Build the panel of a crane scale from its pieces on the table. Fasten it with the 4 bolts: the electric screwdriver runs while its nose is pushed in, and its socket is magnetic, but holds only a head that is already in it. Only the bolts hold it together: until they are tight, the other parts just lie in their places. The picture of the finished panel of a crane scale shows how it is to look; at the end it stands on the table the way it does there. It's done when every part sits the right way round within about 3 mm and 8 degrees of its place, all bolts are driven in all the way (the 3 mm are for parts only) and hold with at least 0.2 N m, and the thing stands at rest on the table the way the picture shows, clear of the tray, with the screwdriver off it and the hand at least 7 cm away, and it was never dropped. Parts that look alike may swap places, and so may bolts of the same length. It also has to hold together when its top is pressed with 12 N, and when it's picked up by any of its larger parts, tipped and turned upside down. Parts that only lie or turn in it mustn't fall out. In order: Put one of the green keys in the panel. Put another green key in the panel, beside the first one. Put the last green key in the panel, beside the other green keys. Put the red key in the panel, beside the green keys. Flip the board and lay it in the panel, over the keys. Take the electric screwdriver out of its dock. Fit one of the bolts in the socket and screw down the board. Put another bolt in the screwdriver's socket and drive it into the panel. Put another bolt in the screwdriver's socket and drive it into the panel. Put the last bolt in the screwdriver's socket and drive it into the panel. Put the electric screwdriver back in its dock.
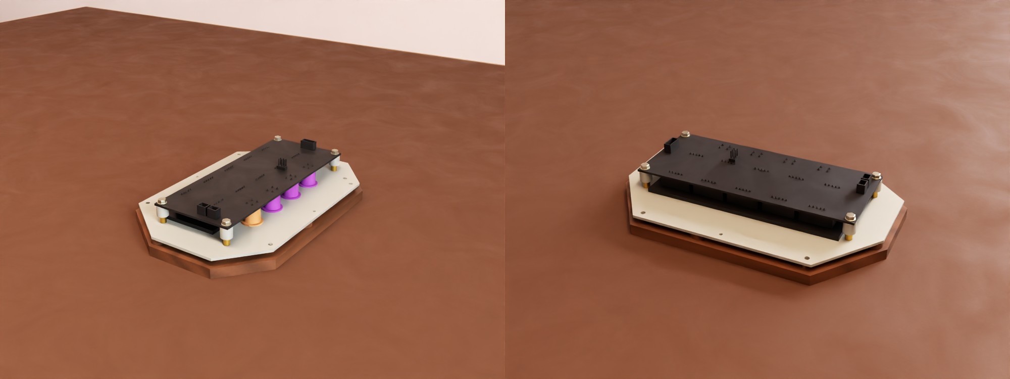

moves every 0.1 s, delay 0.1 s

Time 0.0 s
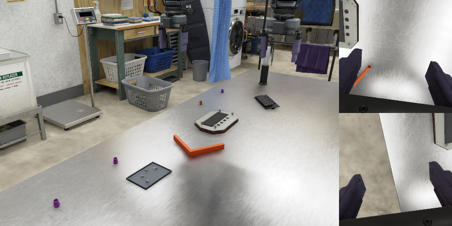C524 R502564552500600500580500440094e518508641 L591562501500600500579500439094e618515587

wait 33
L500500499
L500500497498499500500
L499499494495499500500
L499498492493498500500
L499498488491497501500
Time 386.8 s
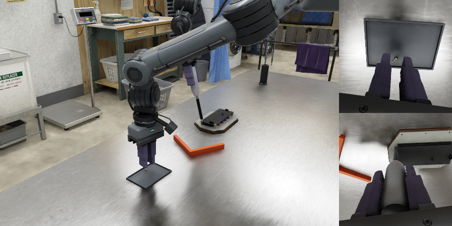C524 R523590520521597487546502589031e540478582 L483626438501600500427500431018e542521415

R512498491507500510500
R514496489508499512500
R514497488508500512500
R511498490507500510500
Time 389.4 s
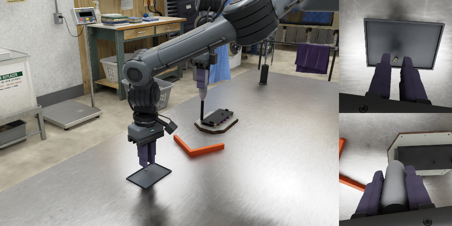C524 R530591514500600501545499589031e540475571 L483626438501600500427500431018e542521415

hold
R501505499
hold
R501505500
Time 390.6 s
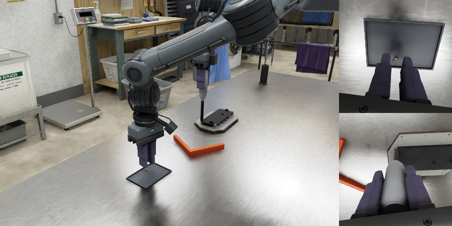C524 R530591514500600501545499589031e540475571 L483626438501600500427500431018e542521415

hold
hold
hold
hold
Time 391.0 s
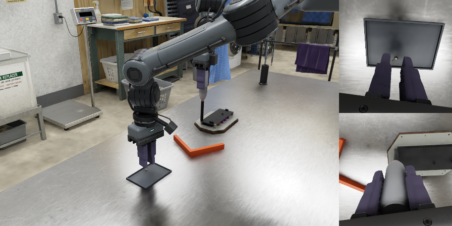C524 R530591514500600501545499589031e540475571 L483626438501600500427500431018e542521415

hold
hold
hold
hold
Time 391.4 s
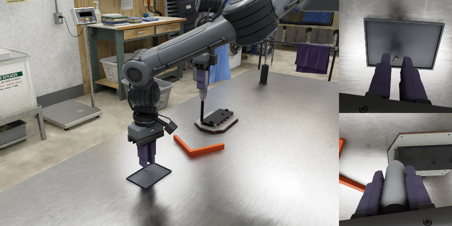C524 R530591514500600501545499589031e540475571 L483626438501600500427500431018e542521415

hold
R500504500
hold
R501504500
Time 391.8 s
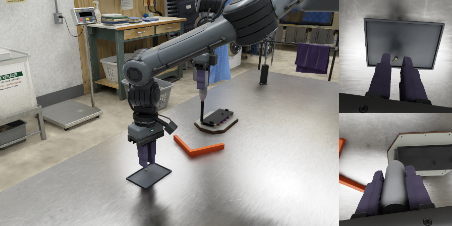C524 R530591514500600501545499589031e540476571 L483626438501600500427500431018e542521415

hold
hold
R500505500
hold
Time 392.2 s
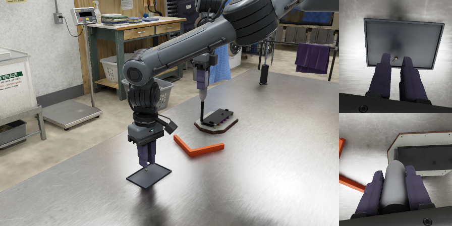C524 R530592514500600501545499589031e540476571 L483626438501600500427500431018e542521415

hold
hold
R501505499
hold
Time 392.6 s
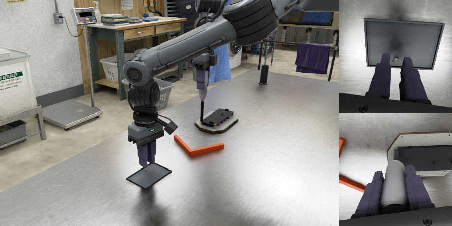C524 R530592514500600501545499589031e540476571 L483626438501600500427500431018e542521415

hold
hold
hold
hold
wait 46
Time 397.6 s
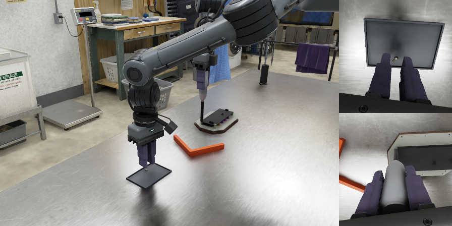C524 R530592514500600501545499589031e540476571 L483626438501600500427500431018e542521415

hold
hold
hold
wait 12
L501504499
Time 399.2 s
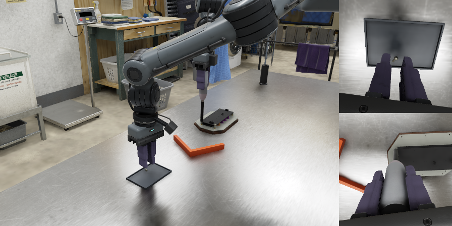C524 R530592514500600501545499589031e540476571 L483626438501600500427500431018e542521415

L501512498
L502515499
L502512500
L500508499
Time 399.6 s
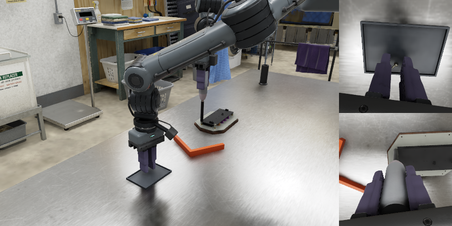C524 R530592514500600501545499589031e540476571 L483632437501600500427500431018e542523417

L500504499
L500502500
hold
L501500500500499500496
hold
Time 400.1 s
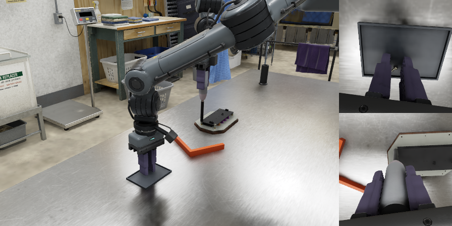C524 R530592514500600501545499589031e540476571 L483632437501600500428500431018e542524418

hold
L500500499500500500496
hold
L500500500500500500497
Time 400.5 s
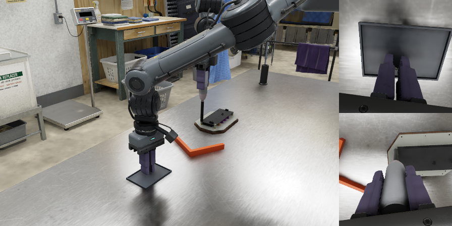C524 R530592514500600501545499589031e540476571 L483632437501600500428500431010e542524418

hold
L501501500500500500497
hold
hold
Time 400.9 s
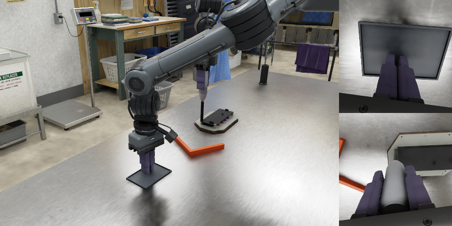C524 R530592514500600501545499589031e540476571 L483632437501600500428500431006e542524418

L501500499500500500506
hold
hold
hold
hold
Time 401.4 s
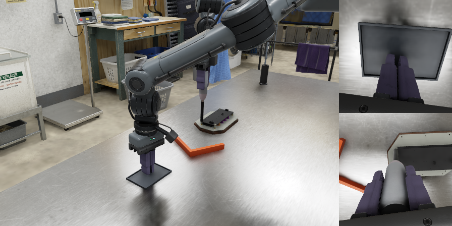C524 R530592514500600501545499589031e540476571 L483632437501600500428500431006e542524418

hold
hold
hold
hold
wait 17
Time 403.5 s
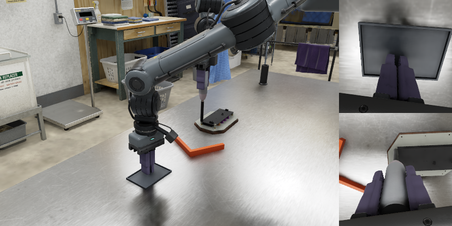C524 R530592514500600501545499589031e540476571 L483632437501600500428500431006e542524418

hold
hold
hold
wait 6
R501503500499500501500 L502497497
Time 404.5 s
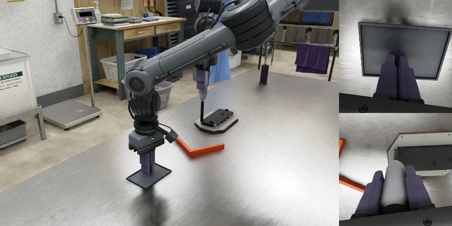C524 R530592514500600501545499589031e540476571 L483632437501600500428500431006e542524418

R501501501498500501500 L504490493
R501499504496500501500 L507489487
R501501507494500501500 L511496483
R502502509492501501500 L511505486
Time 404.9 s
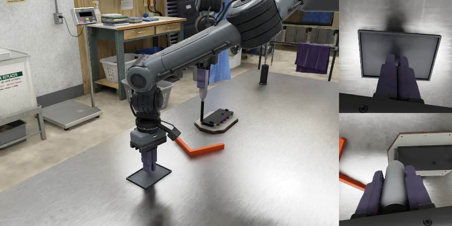C524 R531591516499600496545504589031e540475577 L486629432500600500428500431006e545522411

R503502511490501502500e502500531 L506510493
R503502512490500502500 L501508498
R502503512490500501500 L499505500
R502504511491500501500e507511535
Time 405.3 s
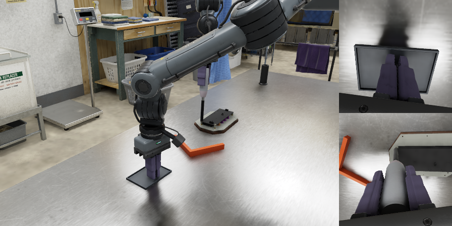C524 R531591521497598481546518587031e541475592 L488632431501600500428500431006e546522411

R502504512491500501500e509517538 L501501499
R502505512491500501500 Le499499499
R502505511491500501500
R502503509493500501500
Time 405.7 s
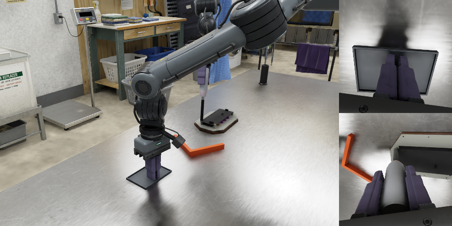C524 R532593527495594466545533583031e546482608 L488633430500600500428500431006e546523410

R502500505496500501500
R501497502
R500493500
R501487500502500499500
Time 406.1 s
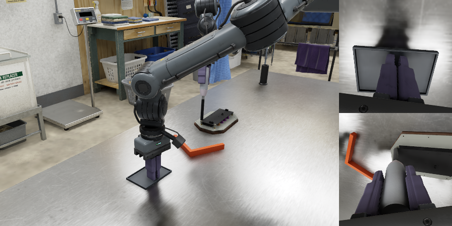C524 R533591528494593464545534582031e548482612 L488633430501600500428500431006e545522410

R503483500506500499500
R508482500510500498500
R514485499514500498500
R517488499516500497500
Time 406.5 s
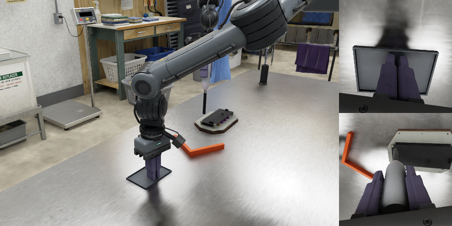C524 R537584528497598481545519587031e545474604 L488633430501600500428500431006e545522410

R519490499516500497500
R518490499514500498500
R516490498511500499500
R511492498507500499500
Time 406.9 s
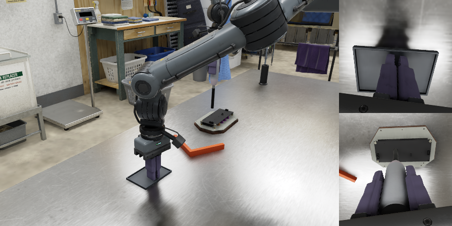C524 R544580527499600498546502589031e542468589 L488633430501600500428500431006e545522410

hold
hold
hold
hold
hold
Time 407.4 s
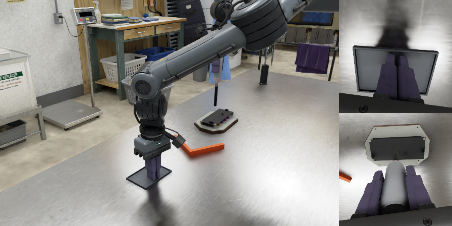C524 R545580527499600501546500589031e542467587 L488633430501600500428500431006e545522410

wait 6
L500500500500500500515
L500500500500500500511
hold
hold
hold
hold
hold
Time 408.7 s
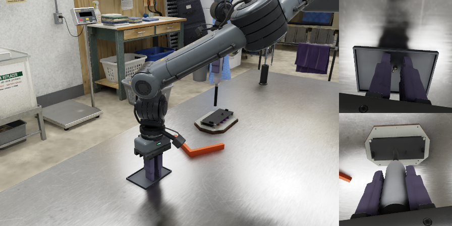C524 R545580527499600501546500589031e542467587 L488633430501600500428500431017e546522410

L500495500500501500500
L500487501500504500500
R500499500 L499483502500509500500
L497485504500514500500
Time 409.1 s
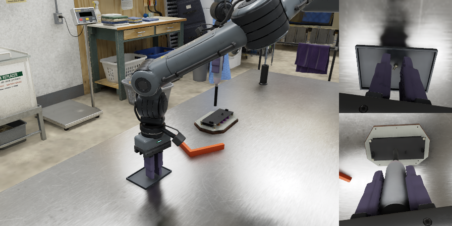C524 R545580527499600501546500589031e542467587 L488628431500600500423500436017e546520408

L497489507500517500500
L496491508500518500496
L497493507500518500500
L497495506500517500500
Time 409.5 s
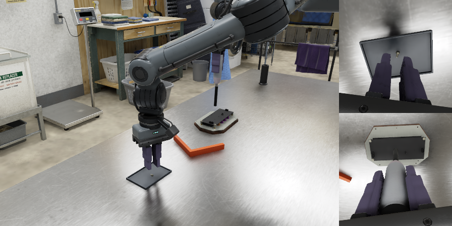C524 R545580527499600501546500589031e542467587 L486624434500600500410500456017e544517408

L499502504500513500500
L499509503500508500496
L500510501
L500506500500501500500
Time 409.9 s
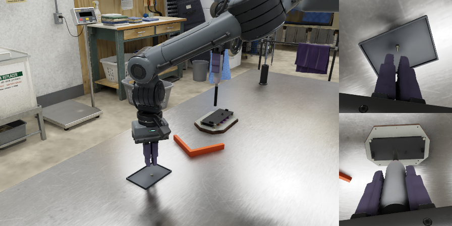C524 R545580527499600501546500589031e542467587 L486626435500600500404500471009e543518410

hold
hold
hold
hold
hold
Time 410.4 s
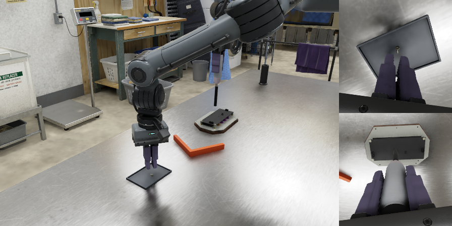C524 R545580527499600501546500589031e542467587 L486627435500600500404500472009e543518411

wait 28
L500501500500499500500
L499503500500494500500
L498505500500489500500
L498505500500486500500
L497505499500485500500
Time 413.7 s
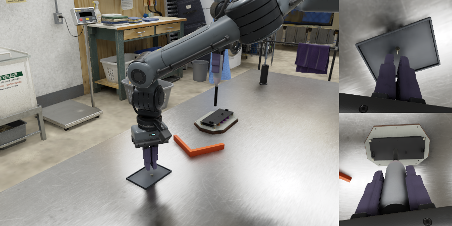C524 R545580527499600501546500589031e542467587 L485628435501600500408500461009e543520412

L498505499500486500500
L499505499500489500500
L500507500500494500500
L500508500500498500500
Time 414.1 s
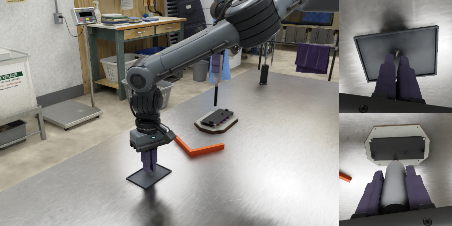C524 R545580527499600501546500589031e542467587 L485630435501600500417500444009e543522414

L500505500
L499502500
L499501500
L499501500
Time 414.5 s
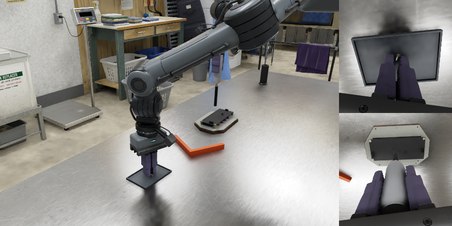C524 R545579527499600501546500589031e542467587 L485633435501600500417501444008e543523415

L500501500
hold
L500501500500500500492
hold
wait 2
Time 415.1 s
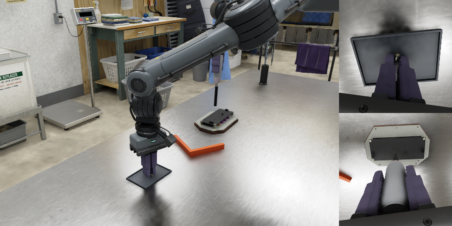C524 R545580527499600501546500589031e542467587 L484633434501600500417500444002e543523415

hold
hold
hold
hold
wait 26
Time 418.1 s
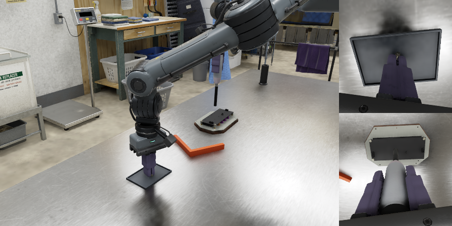C524 R545579527499600501546500589031e542467587 L484633434500600500417500444002e543523415

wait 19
L501499501
R497499501 L501491501501504500500
R494499502499500500500 L500482502502510500500
R491499502498500500500 L499479505505520500500
R490499503498500500500 L501483510507529500500
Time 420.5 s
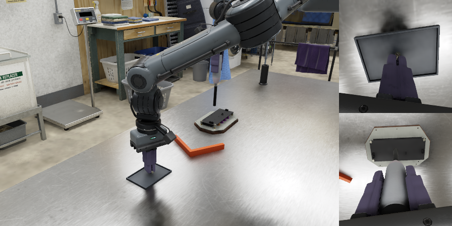C524 R542579527499600499546501589031e542467589 L485626436501600504409502459002e543519411

R490500504498500500500e502497506 L503488514508533501500
R488500504497500501500 L503490517509534502500e497489495
R486499504497500501500 L503492518509534503500
R485500504496500501500 L503493520509534504500
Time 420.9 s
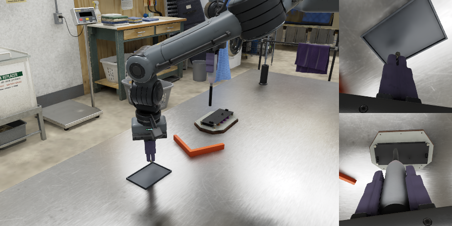C524 R538580529499600496546504589031e543467593 L486622442503599514400502503002e543515408

R484501504495500501500 L504496521509534505500
R483500505495500501500 L505497521509533506500
R483499504495500500500 L504497522509533508500
R484499503495500500500 L503497522509533509500
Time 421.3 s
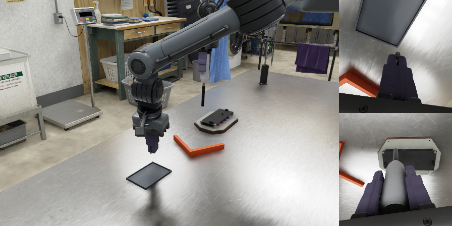C524 R531580531498599489546511588031e544468599 L487620451505597526415490551002e542514408

R484499503495500501500 L503498523510532509500
R485500504495500501500 L504500524510532510500
R484500504494500501500 L504501525510532512500
R484499504494500501500 L504501525510532513500
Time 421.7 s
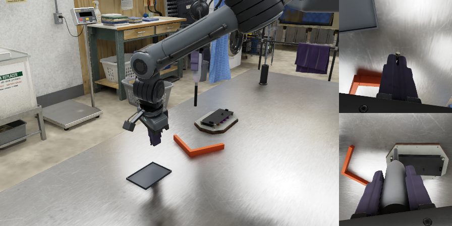C524 R523580532497598480545519587031e546470605 L489620463506592539458467585002e541513410

R484499504494500501500 L504500525510531513500
R485499504494500501500 L503500525510530514500
R485499504495500501500e503502508 L503501526511530515500e495498507
R484499504495500501500 L504501527511530516500
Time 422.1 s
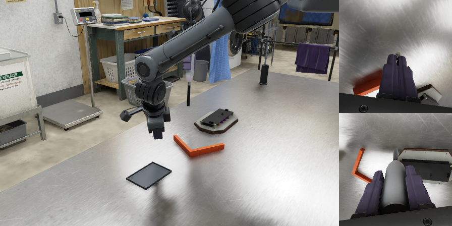C524 R517580534496596472545526585031e547472610 L490620473507587548503452588002e539513413

R483498503495500501500 L503501527511529517500
R485499503495500501500 L504501528511528518500
R485499504495500501500 L505502528511527519500
R486499504495500501500 L506502529511527519500
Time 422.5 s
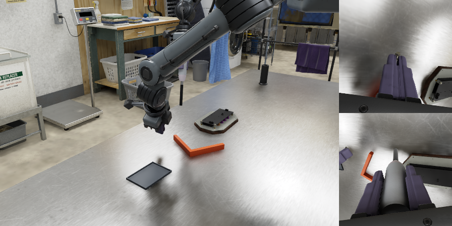C524 R510580535495594465545533583031e548474613 L492621485509581558552446566002e537515417

R486499503496500501500 L505501529511526520500
R487499503497500501500 L504501530512525521500
R489499503497500500500 L505501531512525522500
R490499503 L505501533511524523500
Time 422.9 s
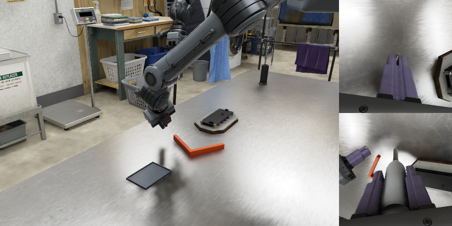C524 R504580536494591460544538581031e549476614 L494621499510573568587461530002e536517422

R491499503498500500500 L504501533511522523500
R492499502 L504500532511520521500
R494499502499501501500 L506500527509516517500
R495499501499500501500 L504499521506511513500
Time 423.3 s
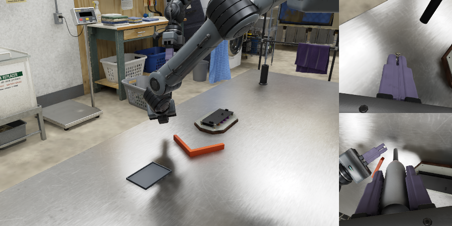C524 R500580537494590458544540580031e549477614 L496622514511564576599493492002e534520429

R497499501499500500500e499498498 L503499511503506507500
R498499500 L501499504e499500503
Re500499499
L501501500500500500500
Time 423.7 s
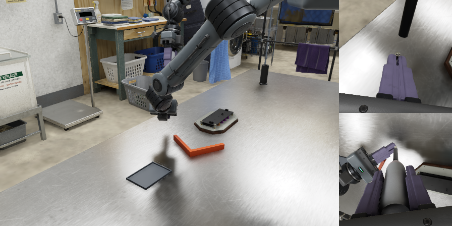C524 R499580538494590457544541580031e549477614 L497622517511563577599500486002e534521431

R499497500
hold
hold
hold
